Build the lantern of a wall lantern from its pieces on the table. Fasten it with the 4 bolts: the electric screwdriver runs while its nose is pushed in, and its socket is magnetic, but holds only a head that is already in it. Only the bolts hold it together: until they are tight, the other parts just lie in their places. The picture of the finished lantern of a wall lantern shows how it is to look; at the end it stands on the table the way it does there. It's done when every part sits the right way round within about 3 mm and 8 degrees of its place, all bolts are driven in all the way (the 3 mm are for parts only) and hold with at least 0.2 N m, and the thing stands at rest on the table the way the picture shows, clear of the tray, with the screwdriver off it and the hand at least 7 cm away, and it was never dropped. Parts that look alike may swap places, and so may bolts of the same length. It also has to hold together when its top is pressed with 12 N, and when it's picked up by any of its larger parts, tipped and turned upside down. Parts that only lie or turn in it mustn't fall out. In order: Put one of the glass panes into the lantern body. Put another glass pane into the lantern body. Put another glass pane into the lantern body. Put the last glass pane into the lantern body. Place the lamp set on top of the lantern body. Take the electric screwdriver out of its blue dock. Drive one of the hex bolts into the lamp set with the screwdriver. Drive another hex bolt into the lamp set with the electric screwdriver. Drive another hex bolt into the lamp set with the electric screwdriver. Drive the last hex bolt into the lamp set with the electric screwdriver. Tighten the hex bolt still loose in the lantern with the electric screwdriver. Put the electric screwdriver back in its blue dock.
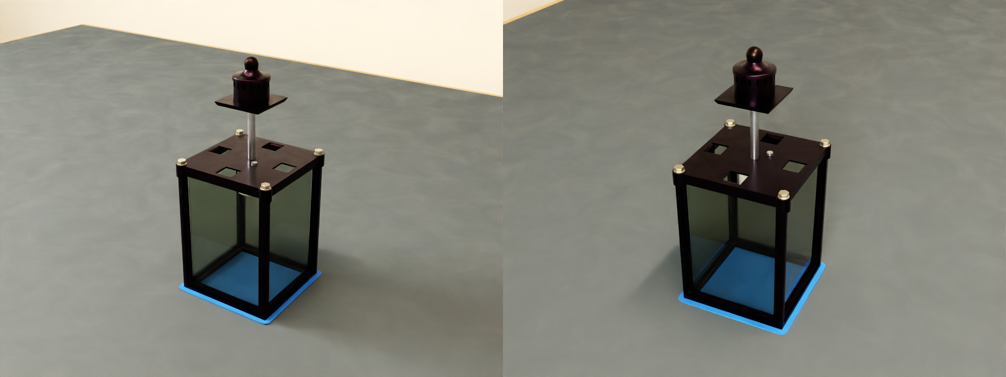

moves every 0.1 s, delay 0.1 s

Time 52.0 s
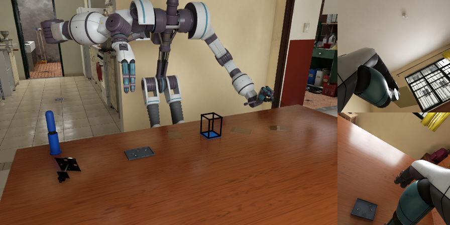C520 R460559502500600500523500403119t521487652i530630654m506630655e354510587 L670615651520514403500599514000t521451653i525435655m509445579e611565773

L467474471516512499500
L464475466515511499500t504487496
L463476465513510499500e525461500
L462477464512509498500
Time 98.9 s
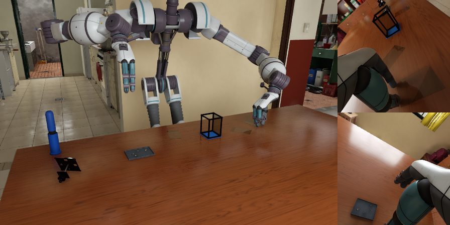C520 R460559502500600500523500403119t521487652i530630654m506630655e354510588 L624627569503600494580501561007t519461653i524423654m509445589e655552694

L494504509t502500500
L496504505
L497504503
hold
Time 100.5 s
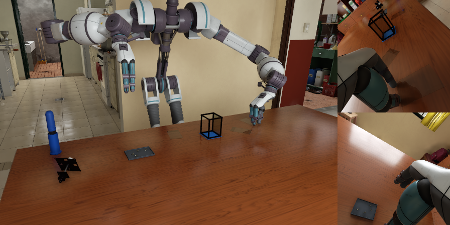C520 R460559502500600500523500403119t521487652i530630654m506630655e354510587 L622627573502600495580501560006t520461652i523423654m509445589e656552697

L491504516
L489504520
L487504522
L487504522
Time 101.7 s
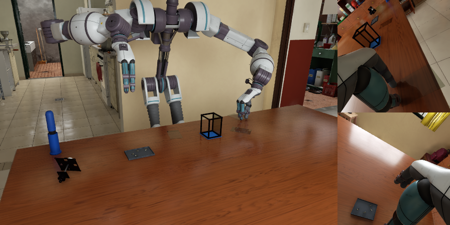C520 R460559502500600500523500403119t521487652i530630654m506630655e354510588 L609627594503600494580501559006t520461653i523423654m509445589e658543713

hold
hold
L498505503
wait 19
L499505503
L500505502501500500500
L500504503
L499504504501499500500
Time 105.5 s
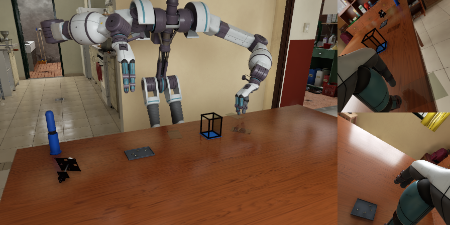C520 R460559502500600500523500403119t521487652i530630654m506630655e354510588 L606620598496599489572511568013t521466653i523418655m509445592e660534722

L494494514488482511500
L496498509492489507500
L497500504495494503500
L497501502496497502500
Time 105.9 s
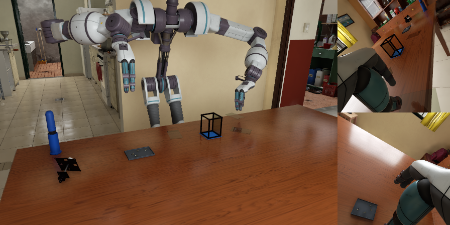C520 R460559503500600500523500403119t521487652i530630654m506630655e354510588 L604617602488596473554529579015t521467653i523417655m508445593e661523732

L498500503497497502500
L499500504498497501500
L498500504497496501500
L496500503497497502500
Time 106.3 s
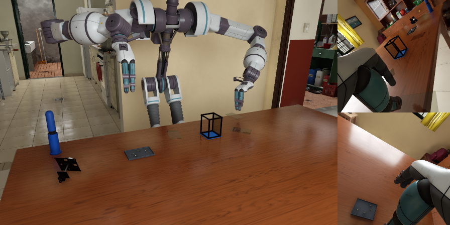C520 R460559502500600500523500403119t521487652i530630654m506630655e354510588 L603617603487594467548535580015t521467653i523417655m508445593e661521734

L496500503497497502500e495509511
L498500502497497502500e491514516
L498500504497496502500
L500496503497496501500e490512517
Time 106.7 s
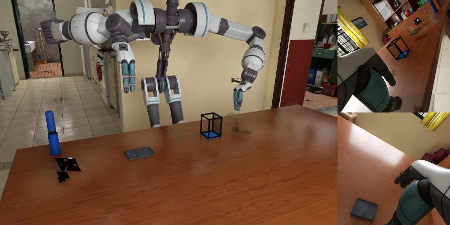C520 R460560502500600501523501403119t521487652i530630654m506630655e354510587 L602617604486592464544539581015t521467653i523417655m508445593e659524737

L498502505498496501500
L498501503497496502500
L498499504495495502500
L497501507494493502500
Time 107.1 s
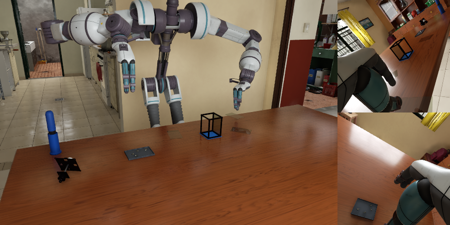C520 R460559502500600500523500403119t521487652i530630654m506630655e354510587 L601616606486590459538543582015t521467653i523417655m508445593e655529744

L496503509493492502500
L496502508493492502500
L496501507493493502500
L496502508493492503500
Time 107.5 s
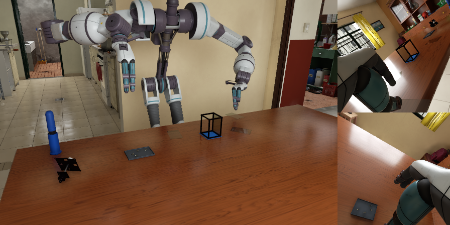C520 R460559502500600500523500403119t521487652i530630654m506630655e354510588 L600616608488586450529551581015t521467653i523417655m508445593e642541757

L494504512490489503500
L491506516486486503500
L487507520483483503500e431534540
L485508522480481502500
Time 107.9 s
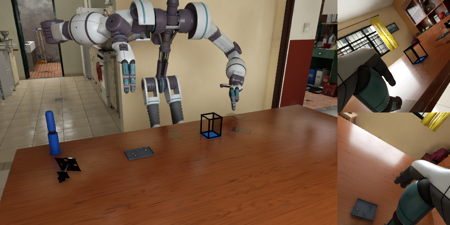C520 R460559502500600500523500403119t521487652i530630654m506630655e354510587 L598617611491579440518561578015t521467653i523417655m508445593e624553771

L484511523478480501500
L483515523477480500500
L485515520476480498500
L485518518475480497500
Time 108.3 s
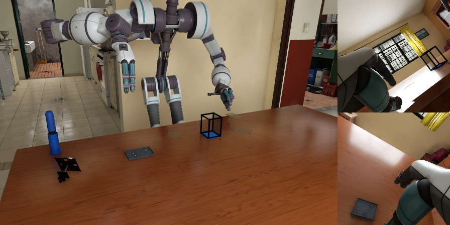C520 R460559503500600500523500403119t521487652i530630654m506630655e354510588 L593620619508560420498580560015t521467653i523417655m508445593e598564782

L488520515475481495500
L491522509476482493500
L495522504478483492500
L497521499481485493500
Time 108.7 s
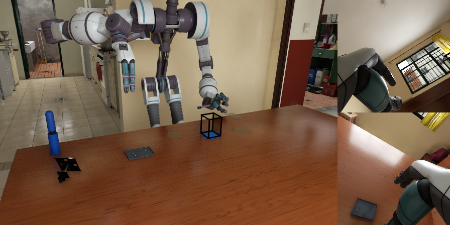C520 R460559502500600500523500403119t521487652i530630654m506630655e354510588 L589625626534529411491596528015t521467653i523417655m508445593e574580778

L499517497485489494500
L501512496490492495500
L502507497495495497500
L501503498498498499500
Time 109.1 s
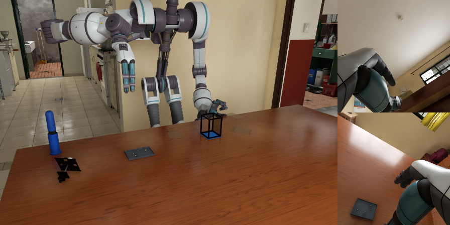C520 R460559502500600500523500403119t521487652i530630654m506630655e354510588 L589632627553502415499600502015t521467653i523417655m508445593e562593765

hold
hold
hold
hold
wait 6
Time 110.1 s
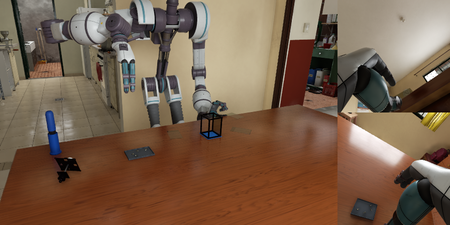C520 R460559502500600500523500403119t521487652i530630654m506630655e354510588 L589632626554500416500600500015t521467653i523417655m508445593e561594764

hold
L501500498
L503500496
L505500493
L506500491
L506500489
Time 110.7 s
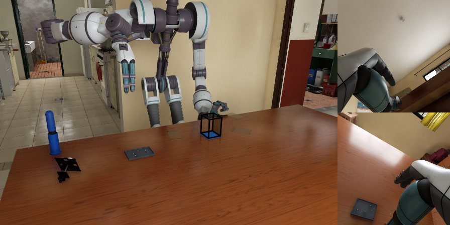C520 R460559502500600500523500403119t521487652i530630654m506630655e354510588 L590632625554500416500600500015t521467653i523417655m508445593e561595763

L506500489
L505500491
L504501494
L502501497
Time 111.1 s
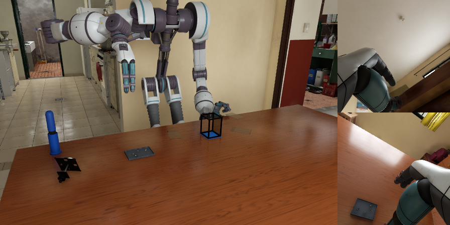C520 R460559502500600500523500403119t521487652i530630654m506630655e354510588 L593632620554500416500600500015t521467653i523417655m508445593e562596760

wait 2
Lt500498500i500502500
Lt500496500i500504500
hold
Li500504500
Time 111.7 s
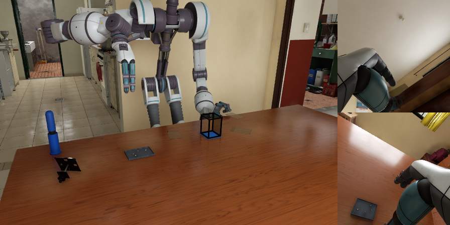C520 R460559502500600500523500403119t521487652i530630654m506630655e354510588 L593633620554500416500600500013t521465653i523419655m508445593e562597759

Lt500498500i500504500
Li500504500
Lt500498500i501504500
Lt500497500i501504500
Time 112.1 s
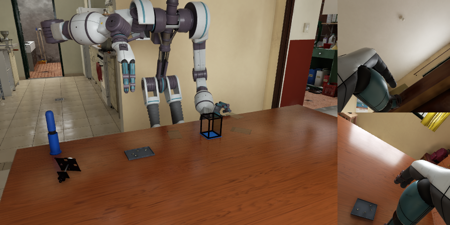C520 R460559502500600500523500403119t521487652i530630654m506630655e354510588 L593633620554500416500600500008t521463653i523423655m508445593e562597759

Li501504500
Lt500497500i500504500
Lt500497500i500504500
Li500504500
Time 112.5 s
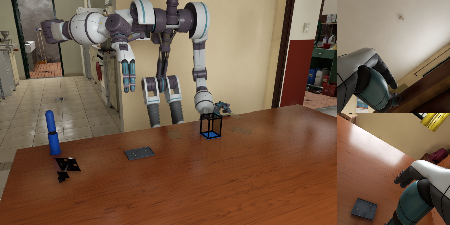C520 R460559502500600500523500403119t521487652i530630654m506630655e354510588 L593633620554500416500600500003t522460653i525428655m508445593e562597759

Lt500497500i501505500
Lt500497500i501505500
Lt500497501
Lt500497501i500502500
